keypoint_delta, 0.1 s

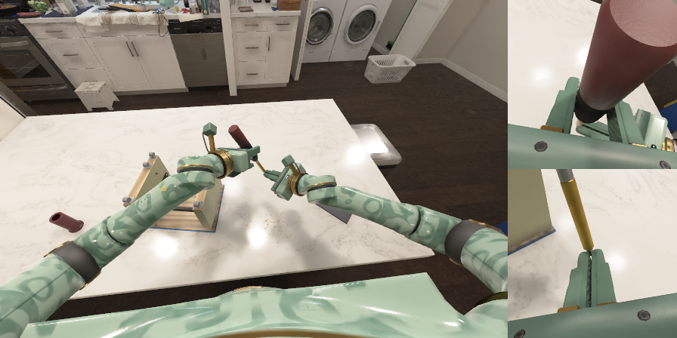R 50 510 367, -59 52 61, 56 -29 78, 2. L -8 397 377, 54 41 73, 83 -36 -42, 29. Base. Camera 680, 0 79 61, 100 0 0

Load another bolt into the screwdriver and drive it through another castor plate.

R495502492511491520508493511 L500500499476511513525490489
